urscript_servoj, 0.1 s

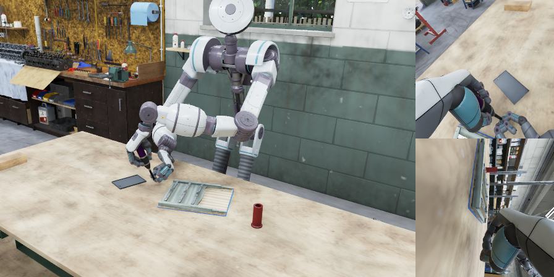R joints 27 31 -43 106 -6 -26 -23, 676 -52 798, 83 -14 -53, 27 95 17, 0, tips 24 50 133, 28 66 135, 9 54 86. L joints 72 15 -57 79 54 -89 24, 730 -64 924, -42 9 -90, -79 46 41, 23, tips 20 -31 153, 35 -72 154, 9 -76 154. Torso joints 526. Base. Camera 1921 1086 1608, -79 -52 -33, -56 83 3
servoj([0.4739, 0.5426, -0.7508, 1.8556, -0.0973, -0.4533, -0.3983]) # right
rq_move(255) # right
set_thumb([0.024, 0.050, 0.133]) # right
set_index([0.028, 0.066, 0.135]) # right
set_middle([0.009, 0.054, 0.086]) # right
servoj([1.2615, 0.2539, -0.9961, 1.3745, 0.9397, -1.5493, 0.4173]) # left
rq_move(207) # left
set_thumb([0.020, -0.031, 0.153]) # left
set_index([0.035, -0.072, 0.154]) # left
set_middle([0.009, -0.076, 0.154]) # left
set_torso([0.526])
set_base([0.000, 0.000, 0.0000])

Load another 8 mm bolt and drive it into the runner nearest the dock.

set_thumb([0.025, 0.055, 0.131]) # right
set_index([0.029, 0.062, 0.133]) # right
set_middle([0.009, 0.054, 0.085]) # right
servoj([1.2525, 0.2567, -0.9709, 1.3491, 1.0272, -1.5128, 0.2435]) # left
rq_move(239) # left
set_thumb([0.023, -0.066, 0.141]) # left
set_index([0.031, -0.058, 0.148]) # left
set_middle([0.007, -0.054, 0.143]) # left
set_base([0.000, 0.000, -0.0003])
